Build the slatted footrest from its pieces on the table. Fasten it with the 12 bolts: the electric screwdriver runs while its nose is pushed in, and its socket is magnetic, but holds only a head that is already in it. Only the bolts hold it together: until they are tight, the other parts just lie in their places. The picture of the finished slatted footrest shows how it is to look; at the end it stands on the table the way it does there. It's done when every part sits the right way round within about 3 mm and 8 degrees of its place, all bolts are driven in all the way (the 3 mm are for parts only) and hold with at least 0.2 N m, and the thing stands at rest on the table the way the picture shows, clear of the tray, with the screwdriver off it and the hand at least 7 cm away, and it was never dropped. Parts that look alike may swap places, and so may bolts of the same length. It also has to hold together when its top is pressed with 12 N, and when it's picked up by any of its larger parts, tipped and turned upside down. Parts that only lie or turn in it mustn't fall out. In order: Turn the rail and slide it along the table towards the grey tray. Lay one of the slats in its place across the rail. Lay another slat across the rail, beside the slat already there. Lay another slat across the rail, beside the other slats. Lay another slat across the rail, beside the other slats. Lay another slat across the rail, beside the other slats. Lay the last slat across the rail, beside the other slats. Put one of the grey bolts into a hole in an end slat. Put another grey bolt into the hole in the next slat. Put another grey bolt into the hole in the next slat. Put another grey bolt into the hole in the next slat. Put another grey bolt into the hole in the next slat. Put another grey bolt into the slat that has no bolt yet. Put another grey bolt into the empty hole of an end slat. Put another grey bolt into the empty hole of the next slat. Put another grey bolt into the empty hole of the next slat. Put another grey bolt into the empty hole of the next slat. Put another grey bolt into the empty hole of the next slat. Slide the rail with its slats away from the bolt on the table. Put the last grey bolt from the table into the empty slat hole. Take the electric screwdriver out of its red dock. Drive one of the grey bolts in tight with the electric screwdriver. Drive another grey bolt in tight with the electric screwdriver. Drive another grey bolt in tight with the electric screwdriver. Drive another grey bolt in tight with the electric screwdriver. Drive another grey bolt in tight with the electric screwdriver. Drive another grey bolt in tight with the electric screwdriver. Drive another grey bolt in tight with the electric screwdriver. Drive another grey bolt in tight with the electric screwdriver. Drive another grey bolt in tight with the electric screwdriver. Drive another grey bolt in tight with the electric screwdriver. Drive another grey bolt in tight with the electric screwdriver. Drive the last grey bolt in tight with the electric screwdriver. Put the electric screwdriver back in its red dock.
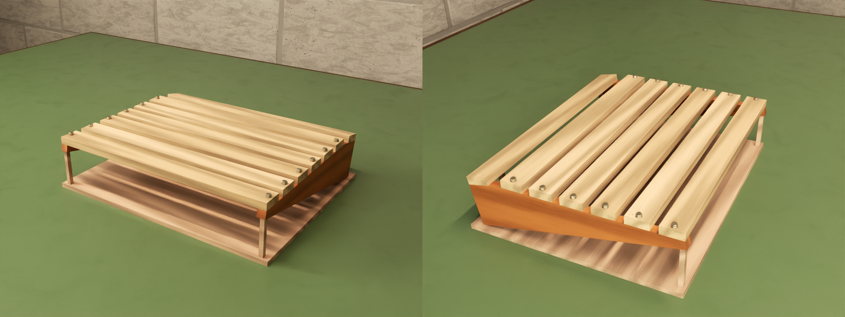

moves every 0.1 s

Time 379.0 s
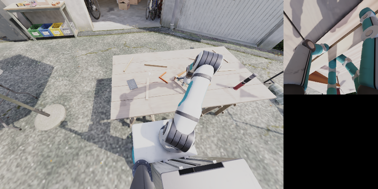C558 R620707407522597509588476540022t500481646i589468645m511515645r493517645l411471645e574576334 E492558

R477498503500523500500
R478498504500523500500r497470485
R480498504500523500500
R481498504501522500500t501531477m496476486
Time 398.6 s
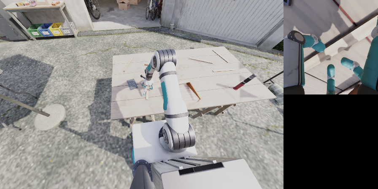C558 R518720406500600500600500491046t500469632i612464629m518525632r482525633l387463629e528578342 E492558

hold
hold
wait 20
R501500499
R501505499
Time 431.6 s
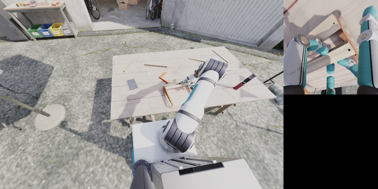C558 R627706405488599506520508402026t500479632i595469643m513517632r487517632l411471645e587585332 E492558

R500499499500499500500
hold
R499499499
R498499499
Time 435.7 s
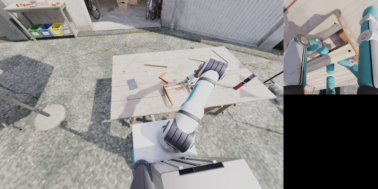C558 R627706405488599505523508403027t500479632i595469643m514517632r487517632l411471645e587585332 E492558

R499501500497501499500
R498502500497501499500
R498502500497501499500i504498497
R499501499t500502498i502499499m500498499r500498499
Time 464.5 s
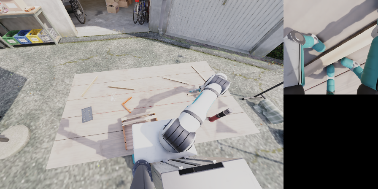C558 R665725386500600499509499400046t500469632i613464629m518525632r482525632l387463629e603608326 E492558

hold
Rm500500501
Rt500503501m498497501r503497501
Rt500506501m496494501r505494501
Rt500509500m494491500r506492500
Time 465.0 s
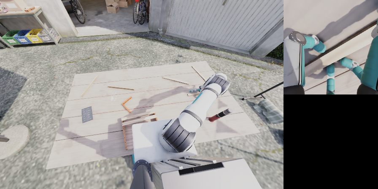C558 R665725386500600499509499400040t500472632i613464629m516523633r484523633l387463629e603608326 E492558

Rt500510500m493490500r507491500
Rt500510500m493491500r507491500
Rt500499500m500500499r500500499
Rt500502496i497501503m499498496r501498496l503501503
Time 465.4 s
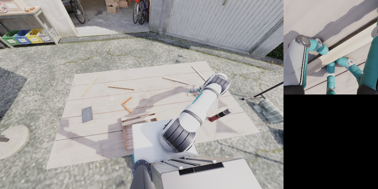C558 R665725386500600499509499400026t500478634i613464629m512517634r488517634l387463629e603608326 E492558

Rt500505494i494502505m497495494r502496494l506502505
R498499499t500506495r502495496l506502505
R498496499t500507497i494502505l506502505
R499489499i494502505m498494497l506502505
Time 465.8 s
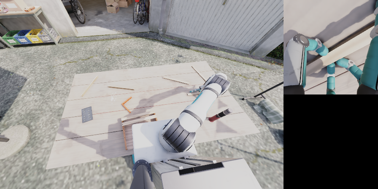C558 R665725386500600499509499400026t500478631i608465633m511517631r488517631l392465633e603608325 E492558

R500482499i494502505r502494497l506502505
R500472499i494502504l506502504
R499465498i494502504m498493496l506502504
R500459498i493502504l506502504
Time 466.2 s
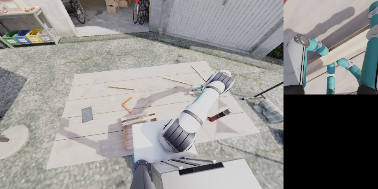C558 R665715385500600499509499400026t500478632i601468639m511517632r488517632l400468639e602599324 E492558

R500459498i493502504l507502504
R500464499i493502504l507502504
R499471499i494502503
R499482499i494502503l505502502
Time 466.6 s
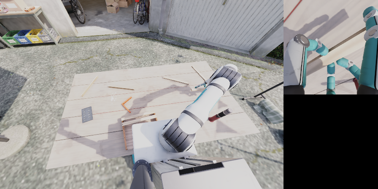C558 R665700385500600499509499400026t500478632i593470643m511517632r489517632l407470643e600589323 E492558

hold
Rm499493497l503501501
Rt500507496m499493496r501493497
hold
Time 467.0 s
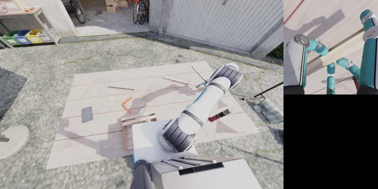C558 R665698385500600499509499400026t500478632i589471645m511517632r489517632l411471645e600589322 E492558

hold
hold
hold
Rm500492496
hold
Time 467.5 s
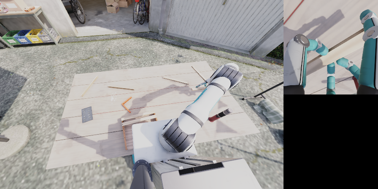C558 R665698385500600499509499400026t500478632i589471645m511517632r489517632l411471645e600589322 E492558

Rr500493496
Rt500507495
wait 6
Rm501492496r499493497
hold
hold
hold
hold
R499497499
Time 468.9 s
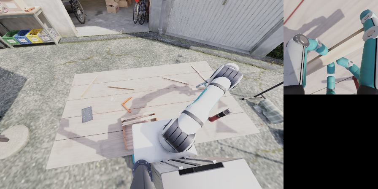C558 R665698385500600499509499400026t500478632i589471645m512516632r488517632l411471645e600589322 E492558

R499492499
R499485500
R499476500r499493497
R498467500
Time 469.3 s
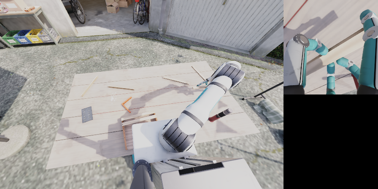C558 R665691385500600499508499400026t500478632i589471645m512516632r488517632l411471645e599585322 E492558

R498457500
R498451499
R499447499r498493497
R499447500
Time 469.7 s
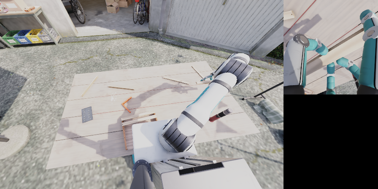C558 R665671386500600500508500400026t500478632i589471645m512516632r488516632l411471645e596576319 E492558

R499450500m501492496
R500457499
R500467498
R500479498
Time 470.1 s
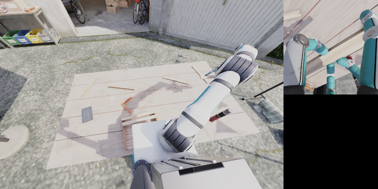C558 R665656386500600499508499400026t500478632i589471645m512516632r488516632l411471645e593570317 E492558

R499489498m502492497
R499496498
hold
hold
hold
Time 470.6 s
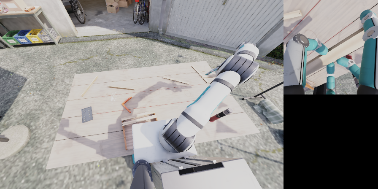C558 R665653386500600499508499400026t500477632i589471645m513516632r488516632l411471645e593569316 E492558

B499500500
B493500500
B482500500
B469500500
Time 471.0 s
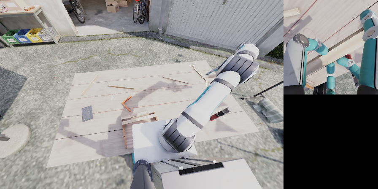C559 R665654385500600499508499400026t500477632i589471645m513516632r488516632l411471645e593569314 E492558

B457500500
B447500500
B441500499
B437501499
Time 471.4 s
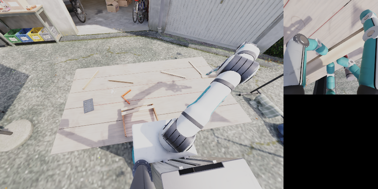C558 R665653385500600499508499400026t500477632i589471645m513516632r488516632l411471645e593569319 E492558

B436501500
B437500500
B441500500
B449500499
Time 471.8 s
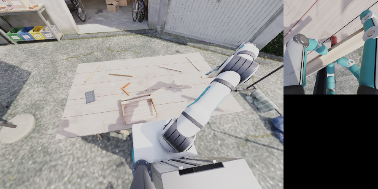C558 R665653386500600499508499400026t500477632i589471645m513516632r488516632l411471645e593570317 E492558

B459500499
B471500500
B483500500
hold
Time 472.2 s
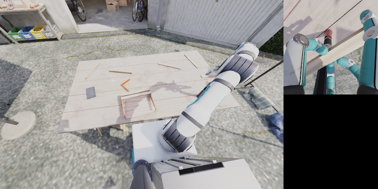C558 R665653386500600500508500400026t500477632i589471645m513516632r488516632l411471645e593569318 E492558

hold
hold
hold
hold
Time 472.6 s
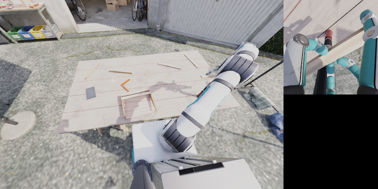C558 R665653386500600499508499400026t500477632i589471645m513516632r488516632l411471645e593570316 E492558

hold
Rr498494498
Rm501492496
hold
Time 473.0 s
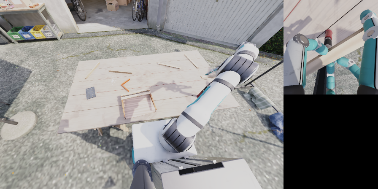C558 R665653386500600499508499400026t500477632i589471645m513516632r487516632l411471645e593569316 E492558

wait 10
Rr499494497
hold
B499504500
B499512500
B498522500
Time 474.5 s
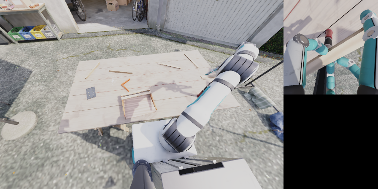C558 R664654385500600499508499400026t500477632i589471645m513516632r487516632l411471645e592569316 E492558

B496531500
B495539500
B494545500
B494552500
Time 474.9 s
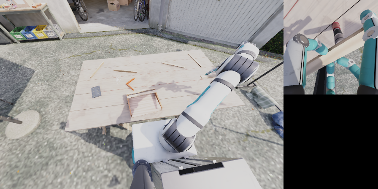C558 R664653385500600499508499400026t500477632i589471645m513516632r487516632l411471645e592569316 E492558

B493558500
B493563500
B492566500
B491569500
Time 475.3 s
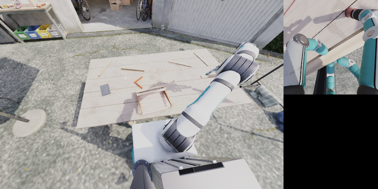C558 R664653386500600499508499400026t500477632i589471645m513516632r487516632l411471645e593569316 E492558

B491571501
B491572501
B491570500
B492568500
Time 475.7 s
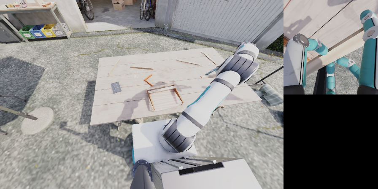C558 R665653386500600499508499400026t500477632i589471645m513516632r487516632l411471645e590569315 E492558

B492565500
B493561500
B493556500
B494549500
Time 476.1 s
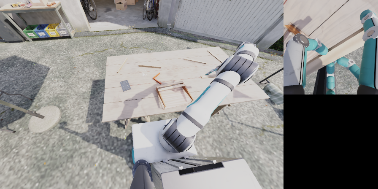C558 R665653386500600499508499400026t500477632i589471645m513516632r487516632l411471645e594570316 E492558

B495542500
B496535500
B497527500
B498517500
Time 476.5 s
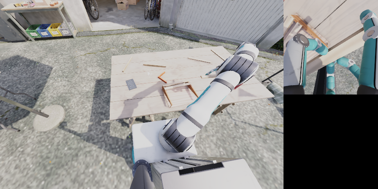C558 R665653386500600499508499400026t500477632i589471645m513516632r487516632l411471645e594570316 E492558

B499508500
hold
hold
hold
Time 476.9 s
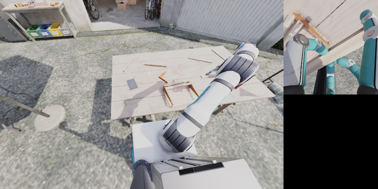C558 R665653386500600499508499400026t500477632i589471645m513516632r487516632l411471645e593570316 E492558

hold
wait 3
Rm500493496
hold
hold
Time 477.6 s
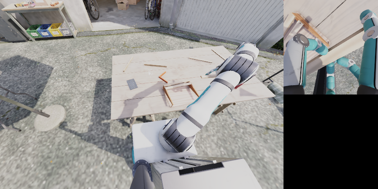C558 R665653386500600499508499400026t500477632i589471645m513516632r487516632l411471645e593569316 E492558

hold
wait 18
R497500498502500500500
R494504497505499501500
R489510494510498503500
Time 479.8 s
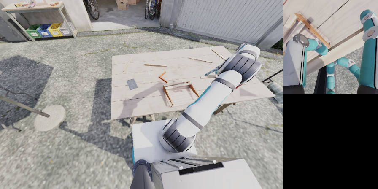C558 R663655385499600504509504401026t500477632i589471645m513516632r487516632l411471645e593567315 E492558

R483518490517497504500
R479523488522496505500
R476525487524496505500
R476527488525497505500
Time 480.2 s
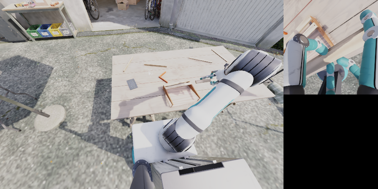C558 R655664383492595530513531406026t500477632i589471645m513516632r487516632l411471645e590558306 E492558

R476528488525497505500
R476527487525497504500
R476526487524497504500
R477526488524497504500t500508495
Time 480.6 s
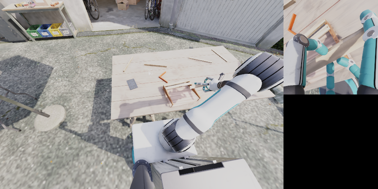C558 R644676379483575564514566426026t500478632i589471645m513516632r487516632l411471645e593556300 E492558

R478525490523497503500r500494497
R483519492518498502500
R488512494512499501500
R493506497506499501500
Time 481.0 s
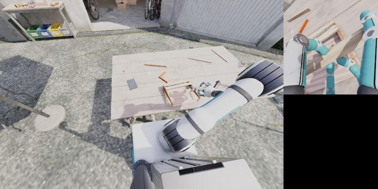C558 R637684376480558579514581444026t500478632i589471645m513516632r487516632l411471645e600562299 E492558

hold
hold
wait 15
Rr501494496
hold
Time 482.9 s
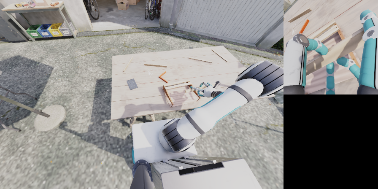C558 R637684377480557579514582444026t500478632i589471645m513516632r487516632l411471645e601563299 E492558

hold
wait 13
R498499500
R492501503501500500500m499493496
R484504507
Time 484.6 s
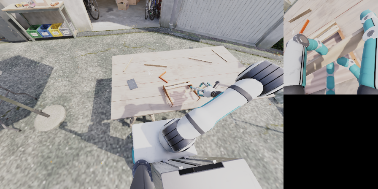C558 R636684377480557580514582445026t500478632i589471645m513516632r487516632l411471645e601563299 E492558

R473509512501501500500
R465513516501501500500
R461514518502500500500
R462513519502500500500
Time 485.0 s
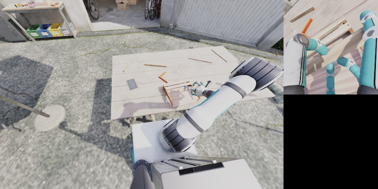C558 R625688383480556580513583446026t500478632i589471645m513516632r487516632l411471645e597564306 E492558

R462512519502501500500
R463513519502501501500
R465514518502500501500
R469515516503500501500
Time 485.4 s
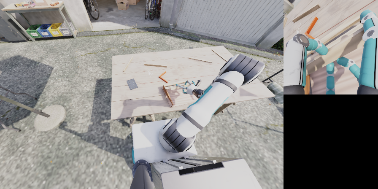C558 R608695393480553582512585448026t500478632i589471645m513516632r487516632l411471645e593567315 E492558

R478516511507500501500
R488517505511500502500
R496514501511500503500
R500510498508500502500
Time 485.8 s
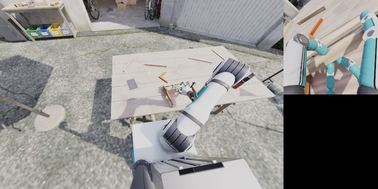C558 R602701396479544587510590457026t500478632i589471645m513516632r487516632l411471645e596578321 E492558

R500507498
R499506498502500500500
R499505499
R499505498t500506497m499495497r501496498
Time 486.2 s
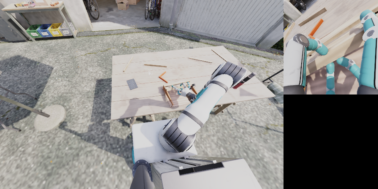C558 R602705396479539590509592463026t500478632i589471645m513516632r487516632l411471645e598582322 E492558

R499504498t500502499m500498499r500499499
R500503498t500499500m500501500r500501500
R500502497m501501500r499501500
R500503496499500500500m501500500
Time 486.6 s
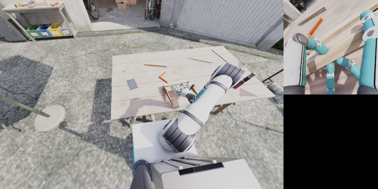C558 R602707396479538590509592463028t500475632i589471645m513516632r487517632l411471645e598584322 E492558

R500502495497500500500m501500500
R500501493496500499500t500500499m501502500r499502500
R500501492493500498500t500497499i503499499m504505500r496505500l497499499
R501501492491500498500t500500499i508498496m502503500r498503500l492498496
